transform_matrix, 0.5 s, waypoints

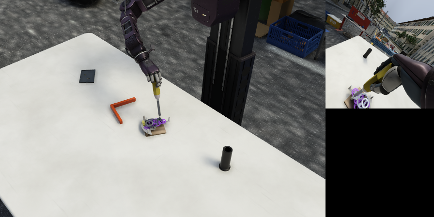R 431 102 213, -6 32 -94, 5 95 32, 21, tips 13 12 104, 20 45 105, 5 47 105, -8 36 47, -18 35 42. Base. Camera 1125 1114 1164, -44 -61 -66, -82 58 1
matrix: -0.997 0.050 -0.056 0.431 0.029 0.946 0.324 0.102 0.070 0.321 -0.945 0.213; gripper: 0.021; thumb: 0.013 0.012 0.104; index: 0.020 0.045 0.105; middle: 0.005 0.047 0.105; ring: -0.008 0.036 0.047; little: -0.018 0.035 0.042
base: 0.000 0.000 0.000

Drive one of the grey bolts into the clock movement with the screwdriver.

matrix: -0.997 0.050 -0.056 0.431 0.029 0.946 0.323 0.101 0.069 0.321 -0.945 0.210; gripper: 0.006; thumb: 0.013 0.025 0.102; index: 0.019 0.041 0.103; middle: 0.005 0.039 0.101; little: -0.018 0.034 0.043
